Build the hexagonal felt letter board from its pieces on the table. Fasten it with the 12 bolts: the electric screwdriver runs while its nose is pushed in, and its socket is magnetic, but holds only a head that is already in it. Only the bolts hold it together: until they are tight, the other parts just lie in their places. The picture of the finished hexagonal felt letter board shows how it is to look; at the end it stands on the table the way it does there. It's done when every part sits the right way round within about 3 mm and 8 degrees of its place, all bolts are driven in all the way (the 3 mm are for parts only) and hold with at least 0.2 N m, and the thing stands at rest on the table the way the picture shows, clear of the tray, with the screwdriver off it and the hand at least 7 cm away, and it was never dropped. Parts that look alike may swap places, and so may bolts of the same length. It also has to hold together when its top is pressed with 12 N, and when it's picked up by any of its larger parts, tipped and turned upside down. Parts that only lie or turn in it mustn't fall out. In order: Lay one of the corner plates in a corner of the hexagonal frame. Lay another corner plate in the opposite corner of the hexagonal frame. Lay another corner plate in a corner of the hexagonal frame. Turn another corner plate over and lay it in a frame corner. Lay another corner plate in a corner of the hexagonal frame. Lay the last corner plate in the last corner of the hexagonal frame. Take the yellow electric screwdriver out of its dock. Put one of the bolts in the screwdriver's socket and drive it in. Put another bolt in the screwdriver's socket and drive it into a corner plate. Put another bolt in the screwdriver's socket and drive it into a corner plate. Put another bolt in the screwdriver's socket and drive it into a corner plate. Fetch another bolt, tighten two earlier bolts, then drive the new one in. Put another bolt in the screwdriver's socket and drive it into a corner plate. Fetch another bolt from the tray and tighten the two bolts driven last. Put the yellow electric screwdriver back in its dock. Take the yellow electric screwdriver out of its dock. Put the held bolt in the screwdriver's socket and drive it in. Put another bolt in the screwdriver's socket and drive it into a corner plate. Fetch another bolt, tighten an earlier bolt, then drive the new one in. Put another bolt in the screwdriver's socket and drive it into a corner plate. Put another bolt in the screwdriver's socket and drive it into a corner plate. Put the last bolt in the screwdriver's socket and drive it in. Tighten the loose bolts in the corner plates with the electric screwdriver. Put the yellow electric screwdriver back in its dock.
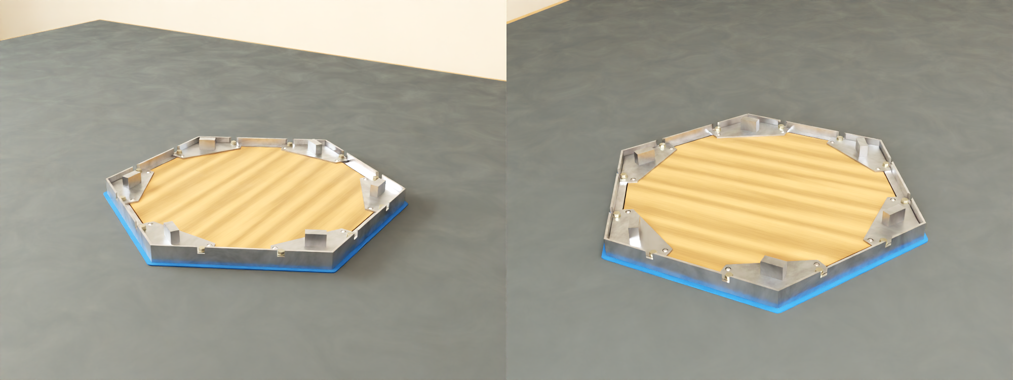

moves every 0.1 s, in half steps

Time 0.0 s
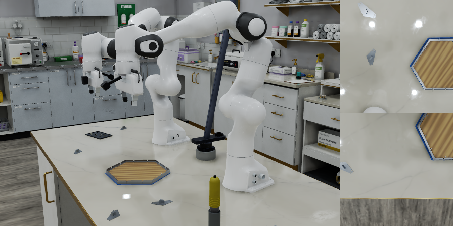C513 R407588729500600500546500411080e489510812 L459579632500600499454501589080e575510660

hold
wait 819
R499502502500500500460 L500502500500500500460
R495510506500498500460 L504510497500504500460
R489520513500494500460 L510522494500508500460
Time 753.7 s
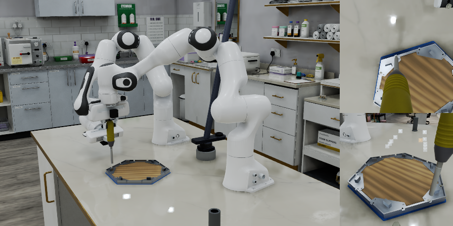C513 R425649736562526426423499436002e436528806 L427622703499600501577500564034e540529697

L499490502
hold
hold
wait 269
L499492506
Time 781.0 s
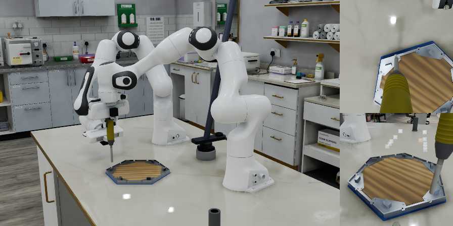C513 R425649736562526426423499436002e436528806 L427620704500600501577500564034e540529697

L498486513499504502500
L497478528499508502500
L497468541500510500500e502496496
L496456556501514498500
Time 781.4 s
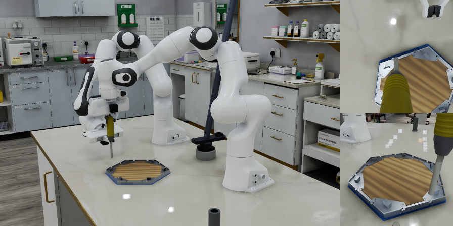C513 R425649736562526426423499436002e436528806 L427616710499600500580501560034e541528697

L492446565500518500500
L494444573500520500500
L494446573500520500500
L494450569500518500500
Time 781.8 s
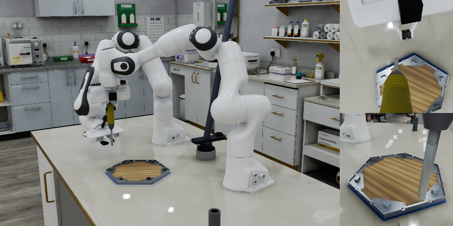C513 R425649736562526426423499436002e436528806 L426605725499600500588500548034e541529698

L495456563502516501500
L496468552502514501500
L496480538500510500500
L497492523500506500500
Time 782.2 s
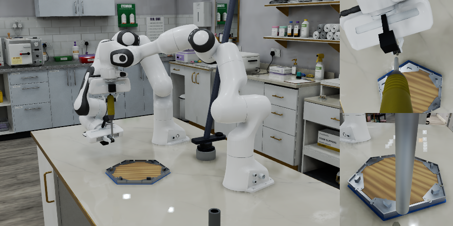C513 R425649736562526426423499436002e436528806 L425598736499600500592501539034e539532701

L499498511
hold
L500500500
hold
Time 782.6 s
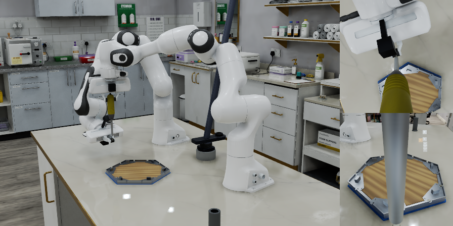C513 R425649736562526426423499436002e436528806 L425598737499600501593500538034e539532701

hold
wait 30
L500504500
L501508498
L501510498
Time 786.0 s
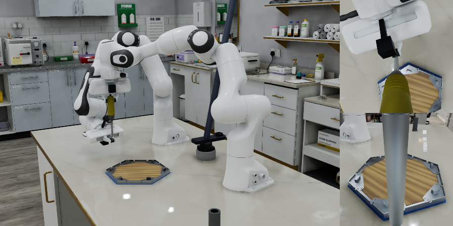C513 R425649736562526426423499436002e436528806 L425599737499600501593500538034e539532701

L501506498
L500504500
L500502500
L500502500
